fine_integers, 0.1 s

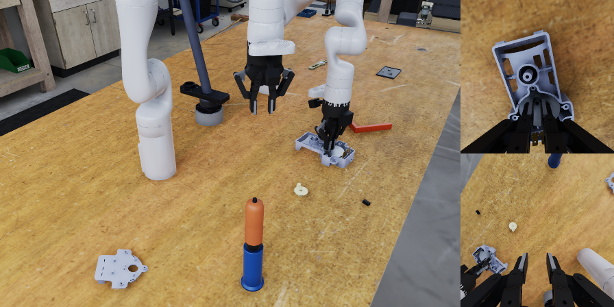R 363 -281 280, 0 0 -100, -75 -66 0, 30. L 443 8 48, 0 0 -100, 37 93 0, 11. Camera 751 -1003 692, -46 69 -56, 84 55 -1
36331,-28108,28001,28577,-12987,-45,3017,44320,752,4758,5997,30832,13,1053

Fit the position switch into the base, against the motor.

39037,-26518,25899,27734,-14711,-42,3076,44220,809,5735,5979,30818,8,1052
